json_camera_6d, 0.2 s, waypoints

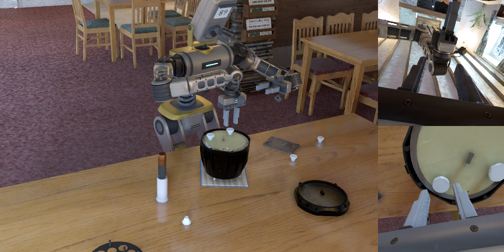R 175 -17 1828, -2 90 44, -86 21 -47, 39. L 324 -159 1906, -79 25 -56, 61 36 -70, 46. Base. Camera 991, 2 -90 -44
{"right": {"position": [0.175, -0.017, 1.828], "rotation": [0.517, 0.385, -0.764, -0.856, 0.214, -0.471], "gripper": 0.039}, "left": {"position": [0.324, -0.159, 1.906], "rotation": [-0.022, 0.899, 0.438, 0.613, 0.358, -0.704], "gripper": 0.046}, "base": [0.000, 0.000, 0.000]}

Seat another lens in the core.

{"right": {"position": [0.175, -0.027, 1.823], "rotation": [0.517, 0.387, -0.763, -0.856, 0.214, -0.471], "gripper": 0.039}, "left": {"position": [0.324, -0.159, 1.906], "rotation": [-0.021, 0.899, 0.438, 0.613, 0.358, -0.704], "gripper": 0.046}, "base": [0.000, 0.000, 0.000]}
